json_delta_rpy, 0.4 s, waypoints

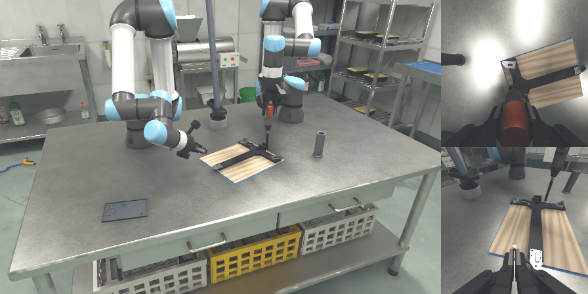R 402 -211 95, -41 70 -59, 86 50 0, 2. L 386 91 216, 1 0 -100, 0 -100 0, 35. Camera 1451 -522 700, -82 31 -48, 35 94 0

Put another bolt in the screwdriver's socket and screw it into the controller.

{"right": {"grip": 0.00}, "left": {"position": {"x": -0.9, "y": -1.7, "z": 2.0}, "rotation": {"roll": 0.0, "pitch": -0.1, "yaw": 0.0}, "grip": 0.00}}
